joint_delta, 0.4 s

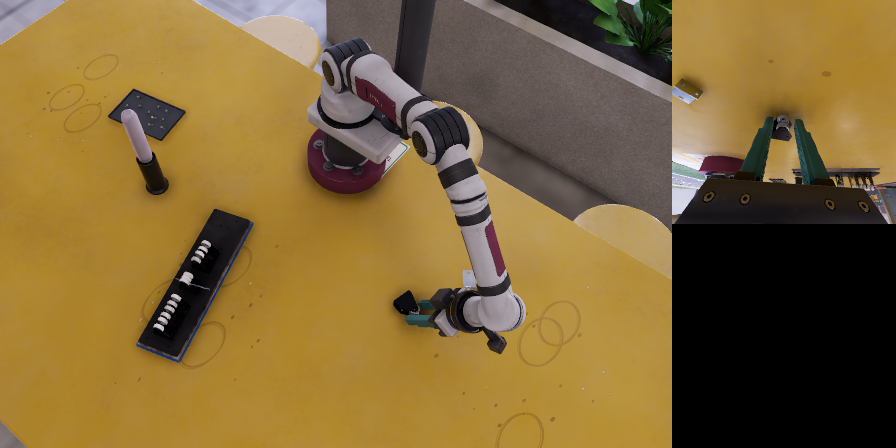R joints -65 63 71 -39 91 137, 206 327 783, -3 -53 -85, 100 -6 0, 30. Camera 673 495 1875, -41 -32 -85, -62 79 0

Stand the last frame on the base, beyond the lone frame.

R502502512506482509500
